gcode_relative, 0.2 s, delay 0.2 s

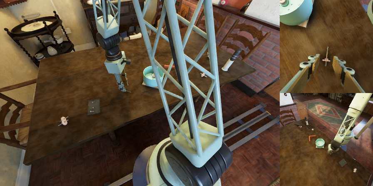R 584 66 63, -8 -9 -99, -80 59 1, 46. Base. Camera 48 180 670, 56 -25 -79, -41 -91 0

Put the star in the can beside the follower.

G91 G1 X-0.8 Y-1.2 Z-8.1
